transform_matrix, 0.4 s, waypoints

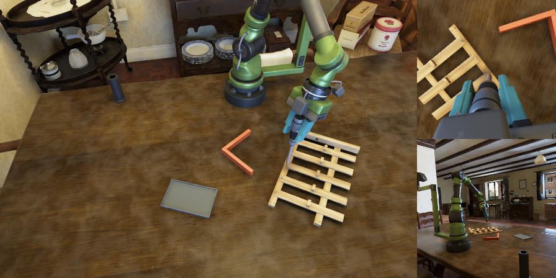R 381 43 923, 15 -27 -95, -88 -47 0, 34. Camera 884 -242 1508, -66 6 -74, 14 99 -4
matrix: 0.447 -0.883 0.146 0.381 -0.840 -0.470 -0.273 0.043 0.309 -0.001 -0.951 0.923; gripper: 0.034

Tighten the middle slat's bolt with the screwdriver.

matrix: 0.444 -0.884 0.148 0.379 -0.842 -0.468 -0.269 0.043 0.306 -0.005 -0.952 0.913; gripper: 0.000
